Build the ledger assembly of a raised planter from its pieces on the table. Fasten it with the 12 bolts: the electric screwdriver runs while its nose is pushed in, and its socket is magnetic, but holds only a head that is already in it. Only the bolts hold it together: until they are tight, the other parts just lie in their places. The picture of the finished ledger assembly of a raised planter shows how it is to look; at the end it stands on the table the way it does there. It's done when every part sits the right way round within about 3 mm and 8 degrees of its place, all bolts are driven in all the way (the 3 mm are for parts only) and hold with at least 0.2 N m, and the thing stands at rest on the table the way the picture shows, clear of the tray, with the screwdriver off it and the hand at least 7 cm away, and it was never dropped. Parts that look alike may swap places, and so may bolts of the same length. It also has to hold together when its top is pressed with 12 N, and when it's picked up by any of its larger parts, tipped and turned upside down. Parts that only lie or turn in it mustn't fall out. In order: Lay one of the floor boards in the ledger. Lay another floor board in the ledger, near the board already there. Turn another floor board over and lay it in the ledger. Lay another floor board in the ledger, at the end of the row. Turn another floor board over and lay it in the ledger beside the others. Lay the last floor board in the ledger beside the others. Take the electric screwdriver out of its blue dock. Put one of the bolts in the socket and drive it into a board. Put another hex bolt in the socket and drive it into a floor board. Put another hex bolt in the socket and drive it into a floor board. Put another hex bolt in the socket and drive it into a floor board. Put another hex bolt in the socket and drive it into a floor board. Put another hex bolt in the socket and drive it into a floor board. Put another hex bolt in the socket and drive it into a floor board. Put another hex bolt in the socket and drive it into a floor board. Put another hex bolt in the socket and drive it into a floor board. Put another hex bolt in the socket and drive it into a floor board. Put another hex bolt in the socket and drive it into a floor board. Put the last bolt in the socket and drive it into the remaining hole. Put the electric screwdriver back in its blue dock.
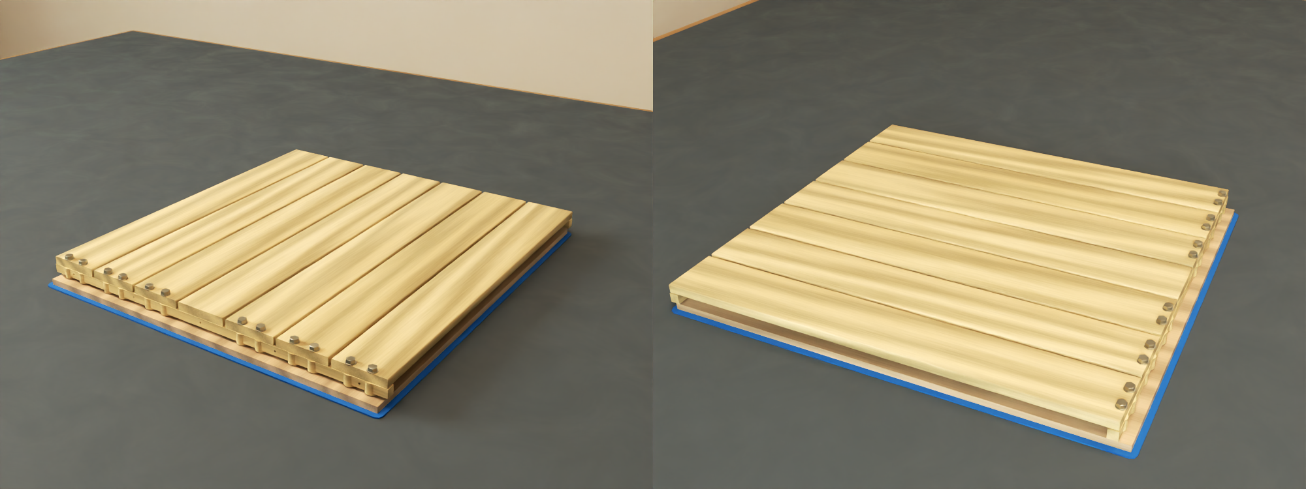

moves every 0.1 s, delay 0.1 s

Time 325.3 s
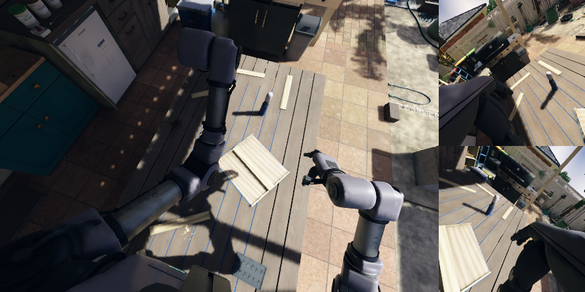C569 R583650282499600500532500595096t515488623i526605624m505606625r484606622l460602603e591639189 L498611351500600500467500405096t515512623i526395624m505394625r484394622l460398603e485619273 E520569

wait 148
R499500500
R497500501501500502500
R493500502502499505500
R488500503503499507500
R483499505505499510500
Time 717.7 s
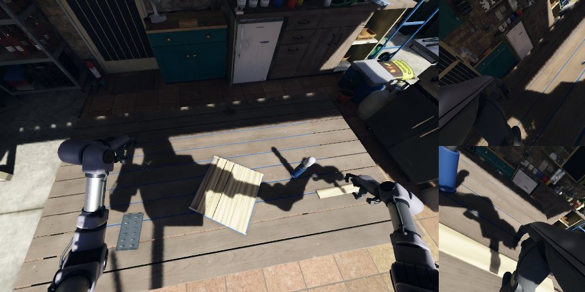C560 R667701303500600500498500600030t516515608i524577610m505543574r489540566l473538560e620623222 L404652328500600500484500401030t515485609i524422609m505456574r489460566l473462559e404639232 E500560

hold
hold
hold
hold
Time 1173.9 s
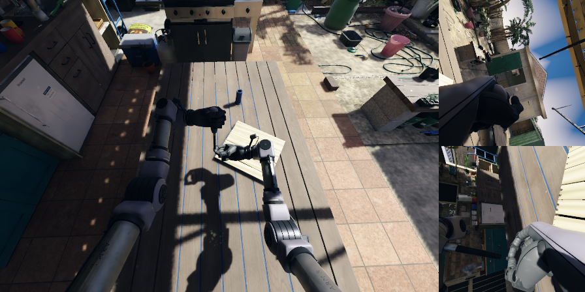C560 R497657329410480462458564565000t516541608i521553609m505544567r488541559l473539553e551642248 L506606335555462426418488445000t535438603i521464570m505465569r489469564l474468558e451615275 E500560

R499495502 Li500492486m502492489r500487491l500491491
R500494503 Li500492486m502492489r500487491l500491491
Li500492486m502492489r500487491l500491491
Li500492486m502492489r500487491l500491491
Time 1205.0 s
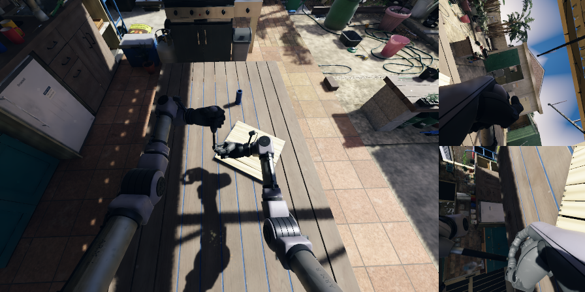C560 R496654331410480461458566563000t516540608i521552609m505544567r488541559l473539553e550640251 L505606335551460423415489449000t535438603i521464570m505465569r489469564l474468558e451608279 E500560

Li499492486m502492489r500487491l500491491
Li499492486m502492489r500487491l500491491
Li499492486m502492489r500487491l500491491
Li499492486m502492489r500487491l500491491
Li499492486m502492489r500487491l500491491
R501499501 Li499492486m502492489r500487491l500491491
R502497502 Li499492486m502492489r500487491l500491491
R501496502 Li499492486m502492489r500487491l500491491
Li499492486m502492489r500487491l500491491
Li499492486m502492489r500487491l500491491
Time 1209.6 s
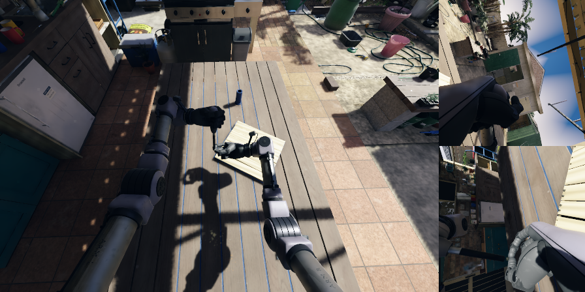C560 R496656330410480461458565563000t516540608i521552609m505544567r488541559l473539553e550640250 L505606335551460423414489449000t535438603i521464570m505465569r489469564l474468558e451608279 E500560

R501502500 Li499492486m502492489r500487491l500491491
Li499492486m502492489r500487491l500491491
R500501500 Li499492486m502492489r500487491l500491491
Li499492486m502492489r500487491l500491491
Li499492486m502492489r500487491l500491491
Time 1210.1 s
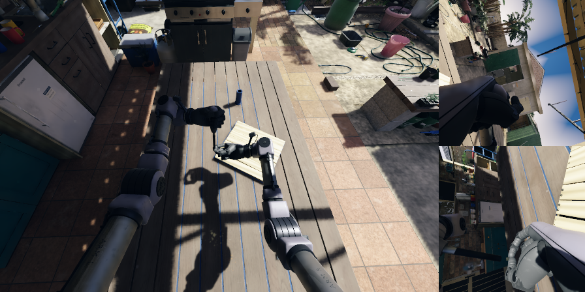C560 R496656330410480461458566563000t516540608i521552609m505544567r488541559l473539553e550640250 L505606335551460423415489449000t535438603i521464570m505465569r489469564l474468558e451608279 E500560

Li499492486m502492489r500487491l500491491
Li499492486m502492489r500487491l500491491
Li499492486m502492489r500487491l500491491
Li499492486m502492489r500487491l500491491
Li499492486m502492489r500487491l500491491
Li499492486m502492489r500487491l500491491
Li499492486m502492489r500487491l500491491
Li499492486m502492489r500487492l500491491
Li499492486m502492489r500487492l500491491
Li499492486m502492489r500487491l500491491
Li499492486m502492489r500487491l500491491
Li499492486m502492489r500487491l500491491
Li499492486m502492489r500487491l500491491
Li499492486m502492489r500487491l500491491
Li499492486m502492489r500487491l500491491
Li499492486m502492489r500487491l500491491
Li499492486m502492489r500487491l500491491
Li499492486m502492489r500487491l500491491
Li499492486m502492489r500487491l500491491
Li499492486m502492489r500487491l500491491
Li499492486m502492489r500487491l500491491
Li499492486m502492489r500487491l500491491
Li499492486m502492489r500487491l500491491
Li499492486m502492489r500487491l500491491
Li499492486m502492489r500487491l500491491
Li499492486m502492489r500487491l500491491
Li499492486m502492489r500487492l500491491
Li499492486m502492489r500487492l500491491
Li499492486m502492489r500487491l500491491
Li499492486m502492489r500487491l500491491
Li499492486m502492489r500487491l500491491
Li499492486m502492489r500487491l500491491
Li499492486m502492489r500487491l500491491
Li499492486m502492489r500487491l500491491
Li499492486m502492489r500487491l500491491
Li499492486m502492489r500487491l500491491
Li499492486m502492489r500487491l500491491
Li499492486m502492489r500487491l500491491
Li499492486m502492489r500487491l500491491
Li499492486m502492489r500487491l500491491
Li499492486m502492489r500487491l500491491
Li499492486m502492489r500487491l500491491
Li499492486m502492489r500487491l500491491
Li499492486m502492489r500487491l500491491
Li499492486m502492489r500487492l500491491
Li499492486m502492489r500487492l500491491
Li499492486m502492489r500487491l500491491
Li499492486m502492489r500487491l500491491
R500499500 Li499492486m502492489r500487491l500491491
R500497501 Li499492486m502492489r500487491l500491491
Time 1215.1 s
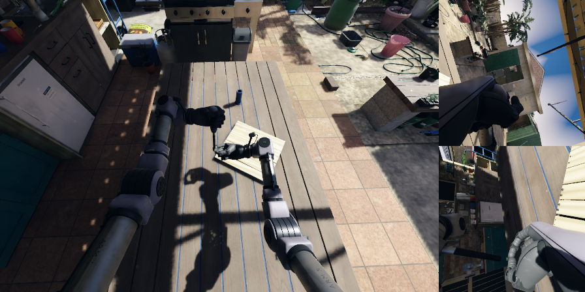C560 R496656330410480461458566563000t516540608i521552609m505544567r488541559l473539553e550640250 L505606335551460423415489449000t535438603i521464570m505465569r489469564l474468558e451608279 E500560

R499496501 Li499492486m502492489r500487491l500491491
R499494501 Li499492486m502492489r500487491l500491491
R499494501 Li499492486m502492489r500487491l500491491
R499497501 Li499492486m502492489r500487491l500491491
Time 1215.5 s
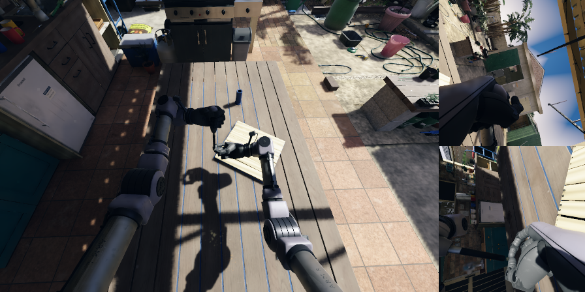C560 R496654330410480461458566563000t516540608i521552609m505544567r488541559l473539553e550640250 L505606335551460423415489449000t535438603i521464570m505465569r489469564l474468558e451608279 E500560

Li499492486m502492489r500487491l500491491
Li499492486m502492489r500487491l500491491
Li499492486m502492489r500487491l500491491
Li499492486m502492489r500487491l500491491
Li499492486m502492489r500487491l500491491
Li499492486m502492489r500487491l500491491
Li499492486m502492489r500487491l500491491
Li499492486m502492489r500487491l500491491
Li499492486m502492489r500487492l500491491
Li499492486m502492489r500487492l500491491
Li499492486m502492489r500487491l500491491
R500498501 Li499492486m502492489r500487491l500491491
R500497501 Li499492486m502492489r500487491l500491491
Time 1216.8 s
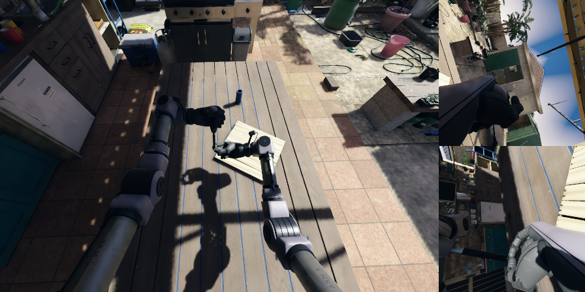C560 R496654330410480461458566563000t516540608i521552609m505544567r488541559l473539553e550640251 L505606335551460423415489449000t535438603i521464570m505465569r489469564l474468558e451608279 E500560

R500497501 Li499492486m502492489r500487491l500491491
Li499492486m502492489r500487491l500491491
R499499500 Li499492486m502492489r500487491l500491491
Li499492486m502492489r500487491l500491491
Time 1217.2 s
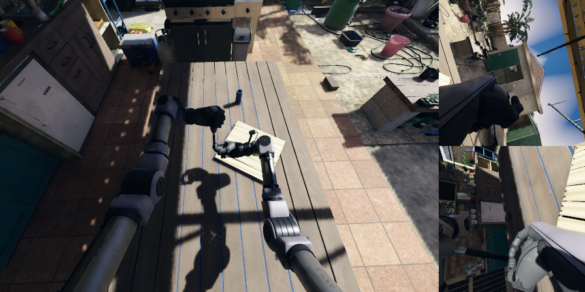C560 R496653331410480461458566563000t516540608i521552609m505544567r488541559l473539553e550640251 L505605335551460423415489449000t535438603i521464570m505465569r489469564l474468558e451608279 E500560

Li499492486m502492489r500487491l500491491
Li499492486m502492489r500487491l500491491
Li499492486m502492489r500487491l500491491
Li499492486m502492489r500487491l500491491
Li499492486m502492489r500487491l500491491
Li499492486m502492489r500487491l500491491
Li499492486m502492489r500487491l500491491
Li499492486m502492489r500487491l500491491
Li499492486m502492489r500487491l500491491
Li499492486m502492489r500487492l500491491
Li499492486m502492489r500487492l500491491
Li499492486m502492489r500487491l500491491
Li499492486m502492489r500487491l500491491
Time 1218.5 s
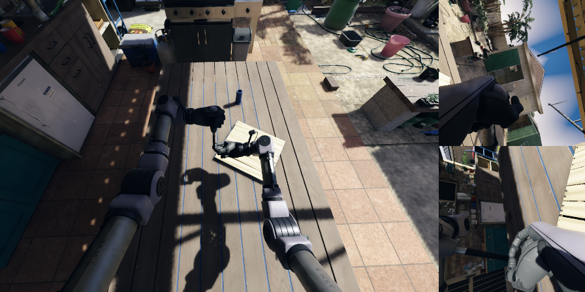C560 R496653331410480461458566563000t516540607i521552609m505544567r488541559l473539553e550640251 L505605335551460423415489449000t535438603i521464570m505465569r489469564l474468558e451608279 E500560

Li499492486m502492489r500487491l500491491
Li499492486m502492489r500487491l500491491
Li499492486m502492489r500487491l500491491
Li499492486m502492489r500487491l500491491
Li499492486m502492489r500487491l500491491
Li499492486m502492489r500487491l500491491
Li499492486m502492489r500487491l500491491
Li499492486m502492489r500487491l500491491
Li499492486m502492490r500487491l500491491
Li499492486m502492490r500487491l500491491
Li499492486m502492489r500487491l500491491
Li499492486m502492489r500487491l500491491
Li499492486m502492489r500487491l500491491
Li499492486m502492489r500487491l500491491
Li499492486m502492489r500487491l500491491
Li499492486m502492489r500487491l500491491
R500500500i500497498 Li499492486m502492489r500487491l500491491
Rt500501500i500499499 Li499492486m502492489r500487491l500491491
Rt500499500i500501500 Li499492486m502492489r500487491l500491491
Li499492486m502492489r500487491l500491491
Rt500498500i500501500 Li499492486m502492489r500487492l500491491
Rt500498500i500502500 Li499492486m502492489r500487492l500491491
Rt500496500i500504500 Li499492486m502492489r500487491l500491491
